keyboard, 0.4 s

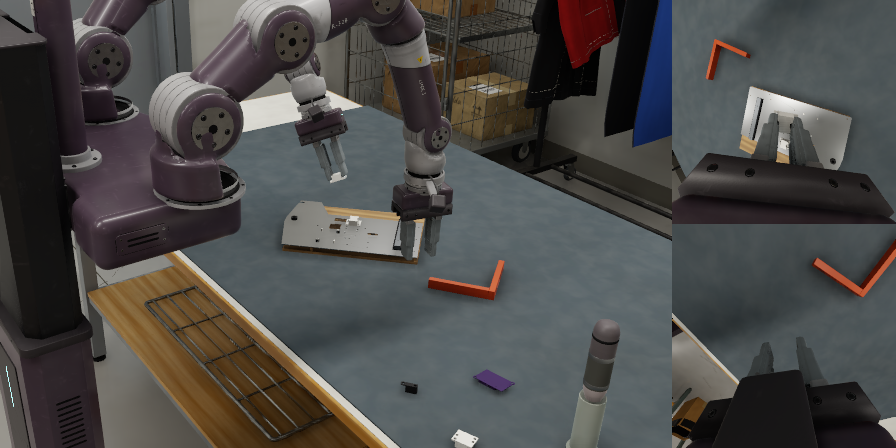R 164 692 1278, 1 100 0, 94 -1 34, 35. L 16 659 1544, 34 91 -24, -93 36 7, 19. Base. Camera 845, 1 45 89, 100 -2 0

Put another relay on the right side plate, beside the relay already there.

L> d5 f16 w11 i10 e24 l3 x6
